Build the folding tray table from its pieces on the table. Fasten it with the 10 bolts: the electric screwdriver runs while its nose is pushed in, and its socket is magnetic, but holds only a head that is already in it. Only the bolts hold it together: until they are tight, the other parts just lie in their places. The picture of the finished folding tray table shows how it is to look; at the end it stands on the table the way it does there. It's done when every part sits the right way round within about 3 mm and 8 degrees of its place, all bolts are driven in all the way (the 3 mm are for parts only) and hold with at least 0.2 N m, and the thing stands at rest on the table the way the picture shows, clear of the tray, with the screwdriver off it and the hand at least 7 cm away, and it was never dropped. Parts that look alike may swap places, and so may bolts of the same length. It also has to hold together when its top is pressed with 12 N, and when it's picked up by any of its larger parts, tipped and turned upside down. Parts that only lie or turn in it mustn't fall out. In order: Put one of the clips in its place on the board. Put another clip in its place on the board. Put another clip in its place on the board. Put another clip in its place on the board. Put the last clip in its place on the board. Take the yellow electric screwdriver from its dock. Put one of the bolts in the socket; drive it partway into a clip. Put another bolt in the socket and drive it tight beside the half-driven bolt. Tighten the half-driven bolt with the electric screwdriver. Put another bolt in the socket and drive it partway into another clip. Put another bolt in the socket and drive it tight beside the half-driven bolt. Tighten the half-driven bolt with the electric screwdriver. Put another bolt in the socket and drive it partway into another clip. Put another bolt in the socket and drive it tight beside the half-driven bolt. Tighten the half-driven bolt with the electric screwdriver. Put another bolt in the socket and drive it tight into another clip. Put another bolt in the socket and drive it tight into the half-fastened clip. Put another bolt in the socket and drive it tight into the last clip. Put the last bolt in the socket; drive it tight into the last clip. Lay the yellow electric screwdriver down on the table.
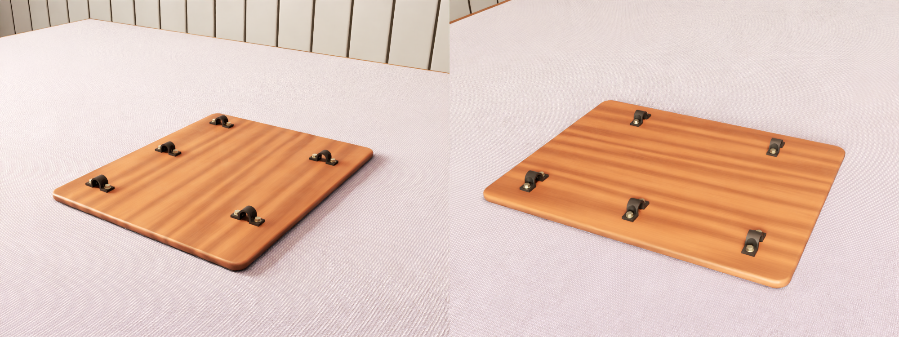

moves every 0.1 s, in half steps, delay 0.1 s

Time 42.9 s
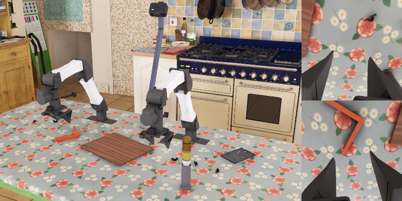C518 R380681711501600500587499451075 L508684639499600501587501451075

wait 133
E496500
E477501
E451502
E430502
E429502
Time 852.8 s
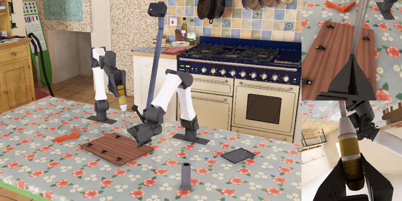C518 R465630685544524414590490543036 L467681680433550555566507574001

R505442493 L497486502501500506500
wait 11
L499492498499500503500
L501502497496500497500
L502506495
L503504489495498498500
L502500492497498499500
L502500492
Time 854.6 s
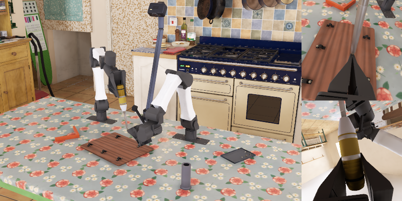C518 R465630685544524414590490543036 L467681679434552554566507574001

L502498495500498500500
L500496500501500502500
L499494503
L498492501504500503500
L500490500505498504500
L498488501
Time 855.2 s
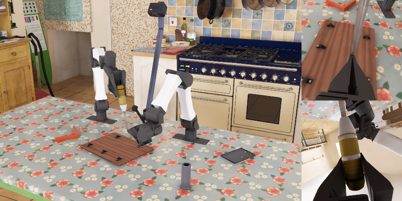C518 R465630685544524414590490543036 L467681679433551554566507575001

L499490503505500504500
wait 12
R505444493 L499488503
R507472496491498496500 L495472503506500510500
R508508498503498501500 L489450501507500521500
R506554506517498506500 L486424503511500531500
R503598514533498514500 L485400506516502541500
R502618520539496517500 L485390506517502543500
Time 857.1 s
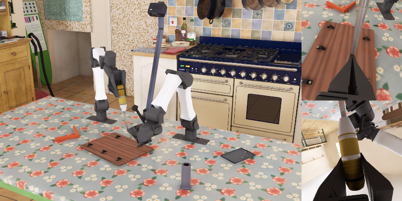C518 R465631685544525414590489543036 L467680680433549555566507575001

R500624521542496518500 L485390506516502544500
R499594514530498513500 L485410502512502537500
R500548504516500507500 L488436500508500526500
R502504499501500502500 L493460499504500516500
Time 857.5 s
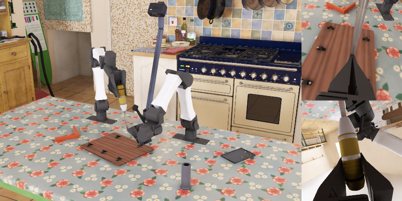C518 R466630685545525414589489543036 L467680679433549555566507574001

R503460496486500496500 L497482499502500508500
R503448496483500494500 L497488499501500506500
L497488502
R505450497483498494500 L497488502501500506500
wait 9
L497490499500500504500
L499496498498500501500
L503506496496500497500
L503508496
L503504494497498499500
L503502494497498499500
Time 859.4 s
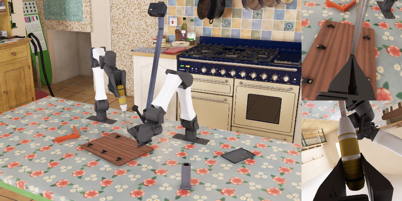C518 R465630684544524414590490543036 L467681679433551554566507575001

hold
L502500499
L500498500500500500500
L499494503501500502500
L500492500502500503500
L500490500505498504500
L497488504505500504500
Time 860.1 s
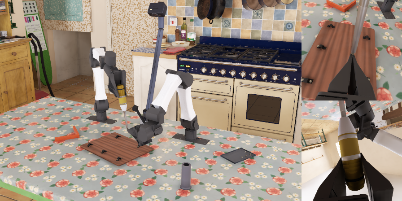C518 R465630685544524414590490543036 L467681679433551554566507575001

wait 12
L498490501
L500496500501500502500
L500502500497500499500
L500508504499502498500
L499512507503502496500
hold
L498510505
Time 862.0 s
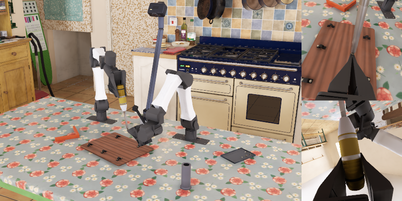C518 R465630685544524414590490543036 L467681679434551555567507574001

L500504504502500499500
L499498503503500501500
L499494503504500503500
L498492504
L498492505505500504500
L499492503505500504500
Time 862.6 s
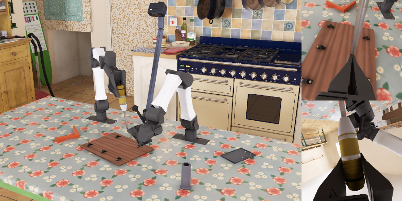C518 R465630685544524414590490543036 L467681679433550555566507575001

hold
hold
L497490504505500504500
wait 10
R503458498485500494500 L497484504506500506500
R504494500496498497500 L491460505507500517500
R505534504511498503500 L487436505510502526500
R503580514526498510500 L485408506513502536500
R498618522539498517500 L483388507517502543500
R497630523545496518500 L483382507517502546500
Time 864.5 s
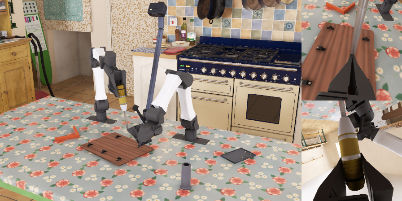C518 R466631685545525414589489543036 L467679680432548556566507574001

R496622521542498518500 L485388506
R495580512527498512500 L489414504511502533500
R494532501510500506500 L492442502507500521500
R496486497495500498500 L494466501503500514500
R498452497484500495500 L497482502501500506500
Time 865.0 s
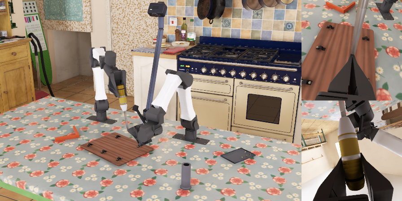C518 R465630685545525414589489543036 L467680680433549555566507574001

R498448497483500494500 L497484504
R498448497
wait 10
L498490501499500503500
L502500499497500499500
L504506495496500497500
L503504494496498497500
L503502494
R500444496 L503502494
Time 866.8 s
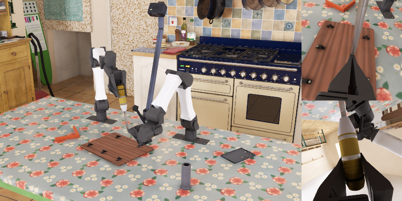C518 R465630685544525414590490543036 L468681679433551554566507575001

L503500496
L502496499500500500500
L501494502501500502500
L500492500502500503500
L499490498503498505500
L498488501
L499486503506500506500
L500486500
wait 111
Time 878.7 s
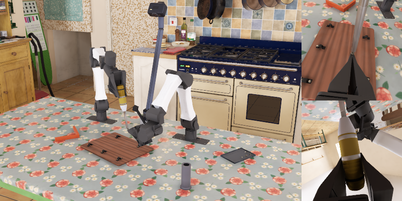C518 R465630685544525414590490543036 L468681679433551555566507575001

hold
R502440495480498493500
R503428494477498492500
R508416493477500492500
R513410490478500494500
R517410486478502498500
R530416481480500502500
R537422477482502505500
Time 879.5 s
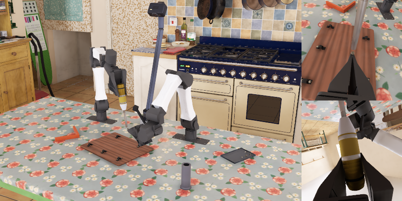C518 R466628684543528414590492542036 L468681679433550555566507575001

R538426474484502504500
R536428475485502506500
R531428478484502504500
R524430482481502499500
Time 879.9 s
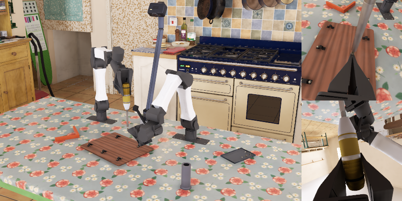C518 R473627681538537415591500541036 L468681679433550555566507575001

R516432484
hold
R507434487
hold
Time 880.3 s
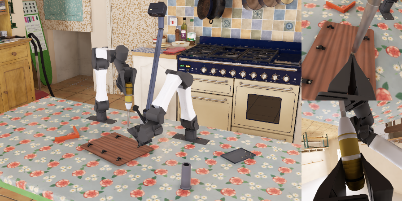C518 R474627680537538415591502541036 L468681679433550555566507575001

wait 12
L502486499502498503500
L505482497499498503500
L508480498
L508480498499498503500
L505482497497498504500
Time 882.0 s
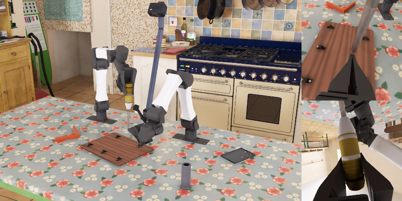C518 R474627680537538416591502541036 L469679679433550554566507575001

hold
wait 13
L501492502500500500500
L498496505
L497498506500500500500
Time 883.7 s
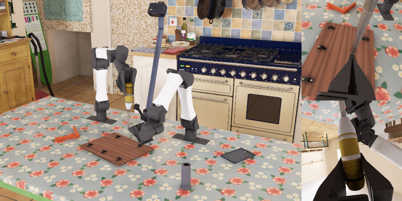C518 R474627680537538415591502541036 L468679679432550554566508575001

hold
L498496505
L499494503501500502500
L497492504502500503500
L497488504503500505500
L497486504504500507500
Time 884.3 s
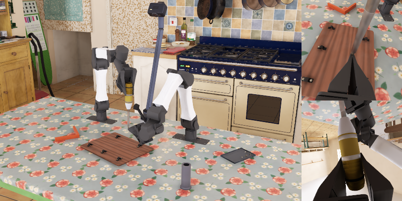C518 R474627680537538415591502541036 L468679679432549554565507575001

L497488504
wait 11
L499494503
L501500502498500501500
L501508502496502497500
L501514502
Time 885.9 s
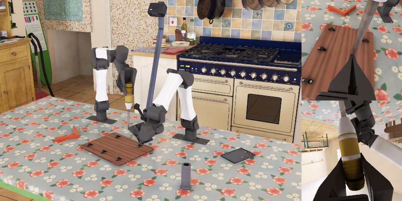C518 R475627680537538415591502541036 L468678679431548555565507576001

L503514501497502499500
hold
L500510504
L499502503501502502500
L501498502
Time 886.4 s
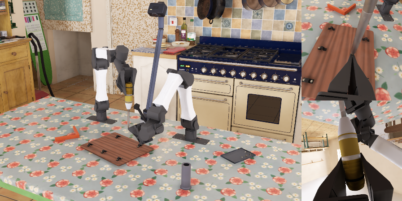C518 R475627680537538415591502541036 L468678679432549554566509575001

L499496503504500503500
L497494502505500504500
L496492505
L499492503505500504500
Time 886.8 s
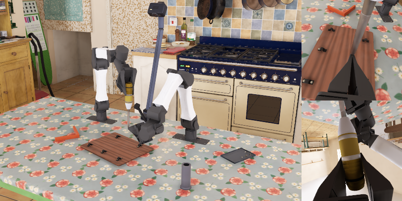C518 R475627680537538415591502541036 L468678679431547555566509575001

hold
L497494504
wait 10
R504454491485502494500 L497482502505500509500
R500490496497502499500 L495466503506500515500
R494528501508500507500 L491444505508502523500
R489568509521500513500 L490422506513502532500
R487590514529502518500 L489408504516500537500
R486600515532502521500 L488406502514500538500
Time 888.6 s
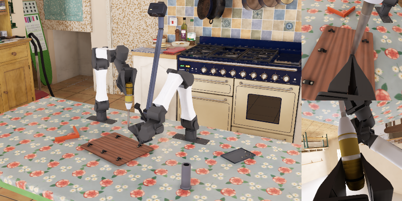C518 R474628681537539416591501541036 L468676680430545556566509575000

R487580510526502518500 L490420503511500533500
R495542503514500508500 L494442501508500523500
R498504497501502502500 L497464502503502514500
R505468493490500494500 L497484502501502506500
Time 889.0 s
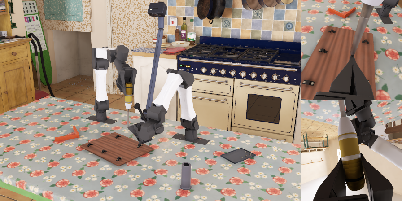C518 R474628680537539416591502541036 L468677679430546555565510575000

R505448488483500491500 L497494499499500503500
R508446491482500489500 L497496499501500502500
R500500500500500500500 L500500500500500500500
hold
hold
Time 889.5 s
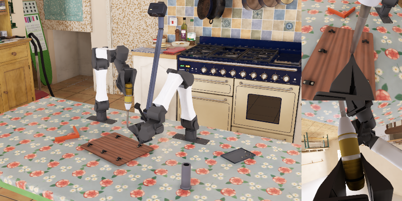C518 R473630681536542417591503541036 L468677679431547555566510575000

hold
hold
hold
hold
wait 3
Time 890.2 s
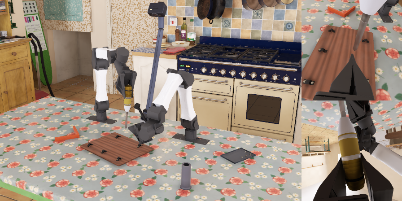C518 R473632682535545418591503541036 L468677679431547555566510575000

hold
hold
hold
hold
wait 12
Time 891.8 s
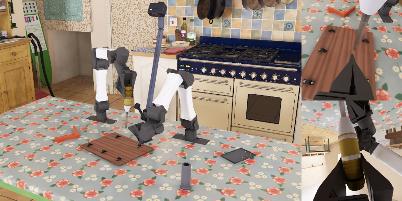C518 R473632682535545418591503541036 L468677679431547555566510575000

hold
hold
hold
hold
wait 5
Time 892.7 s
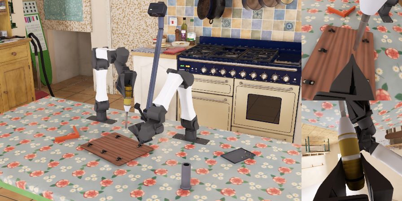C518 R473632682535545418591503541036 L468677679431547555566510575000

hold
hold
hold
hold
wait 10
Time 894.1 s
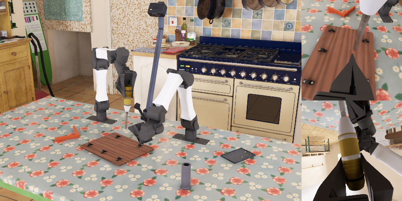C518 R473632682535545418591503541036 L468677679431547555566510575000

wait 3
L498496501501500502514
L498496501501500502510
hold
hold
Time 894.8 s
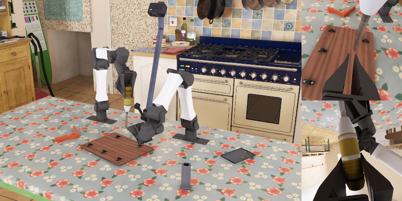C518 R473632682535545418591503541036 L468677679431547555566510575010

hold
hold
hold
hold
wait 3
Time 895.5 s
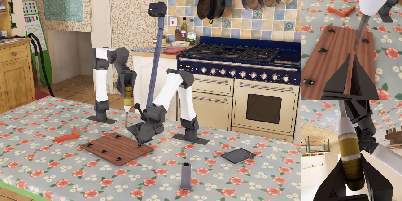C518 R473632682535545418591503541036 L468677679431547555566510575010

hold
hold
hold
hold
hold
